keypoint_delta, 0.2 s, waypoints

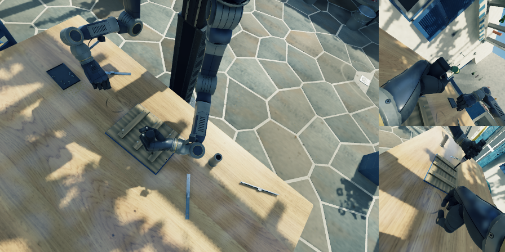R -273 814 566, 0 100 0, 69 0 -72, 2, tips 18 35 107, 18 60 108, 6 44 74, -10 40 66, -21 39 59. L -69 707 313, -71 -6 71, 70 13 71, 0, tips 36 -63 103, 20 -36 70, 6 -34 70, -9 -30 65, -22 -29 64. Base. Camera 907, 15 89 42, 99 -17 0

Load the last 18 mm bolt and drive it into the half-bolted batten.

R500500500497500502504500496t500499500i500500500m500499500r500500500l500500500 L501504500500499500500499500t498498499i500492486m500490490r499489490l500488484 B500500500
